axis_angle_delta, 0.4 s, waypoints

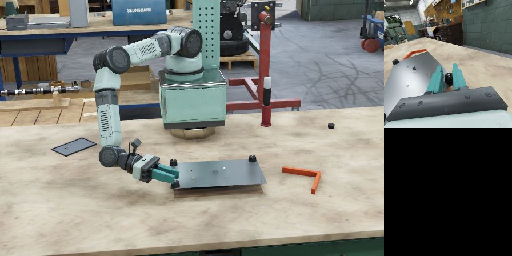R 541 -118 73, 50 86 -13, 86 -50 0, 24. Camera 2013 -197 838, -92 9 -38, 10 99 -2

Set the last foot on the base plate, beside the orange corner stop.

position: -0.2 0.2 1.7; rotation: 0.14 -0.15 0.98 0.1
